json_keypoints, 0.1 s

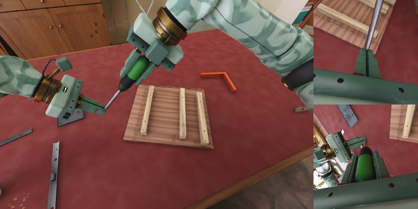R 491 15 998, -1 64 -77, -9 -77 -64, 30. L 488 123 883, 0 -72 -70, -100 0 0, 3. Base. Head -8 50. Camera 217 -10 1208, 64 -9 -77, -13 -99 0
{"right": {"points": [491.3, -61.9, 1090.3, 492.9, 34.0, 1014.1, 488.2, -4.3, 982.2]}, "left": {"points": [488.4, 208.7, 966.1, 477.0, 122.5, 882.6, 499.6, 122.5, 882.6]}, "base": [0.0, 0.0, 0.000], "head": [-0.133, 0.874]}

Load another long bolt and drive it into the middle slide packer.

{"right": {"points": [491.0, -62.0, 1089.5, 492.2, 30.4, 1010.4, 488.4, -0.4, 984.6]}, "left": {"points": [488.7, 208.0, 966.5, 478.6, 121.7, 883.1, 498.6, 121.8, 883.1]}, "head": [-0.131, 0.874]}
